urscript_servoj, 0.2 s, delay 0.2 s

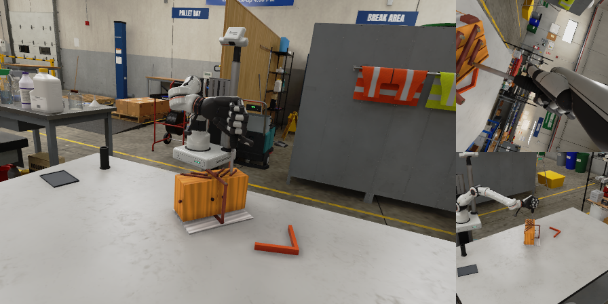R joints -33 44 54 -76 -76 31, 631 658 313, 46 84 -28, -86 50 9, 0, tips 92 136 113, 31 50 89, 8 54 78, -17 56 79, -41 61 67. Torso joints 356. Base. Camera 1332 1049 503, -81 -51 -30, -56 82 10
servoj([-0.5841, 0.7637, 0.9422, -1.3207, -1.3282, 0.5438])
rq_move(255)
set_thumb([0.092, 0.136, 0.113])
set_index([0.031, 0.050, 0.089])
set_middle([0.008, 0.054, 0.078])
set_ring([-0.017, 0.056, 0.079])
set_little([-0.041, 0.061, 0.067])
set_torso([0.356])
set_base([0.000, 0.000, 0.0000])

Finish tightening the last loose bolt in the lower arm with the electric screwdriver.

servoj([-0.5863, 0.7744, 0.9480, -1.3204, -1.3235, 0.5319])
set_thumb([0.092, 0.136, 0.114])
set_index([0.032, 0.051, 0.087])
set_middle([0.008, 0.056, 0.078])
set_ring([-0.017, 0.058, 0.076])
set_little([-0.041, 0.061, 0.068])
